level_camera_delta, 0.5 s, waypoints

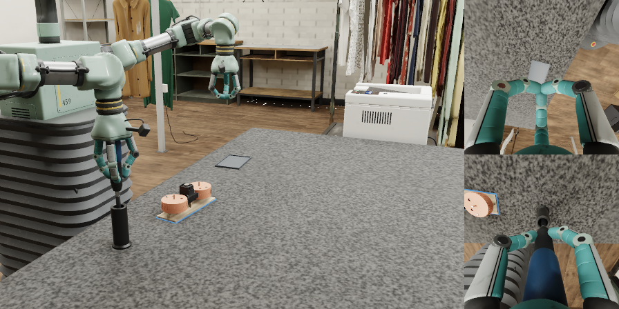R -275 368 1032, 2 100 1, -81 2 -59, 22, tips 0 -16 146, 20 9 146, -16 11 145. L -25 286 1573, 0 100 0, -91 0 -42, 0, tips 0 7 133, 7 -4 133, -6 -4 133. Base. Camera 555, 0 30 96, 100 0 0

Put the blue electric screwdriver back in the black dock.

R499534499500500500485t500524486i467482477m530484478 L500500500500500500500t500496497i495503496m505503496 B500500500
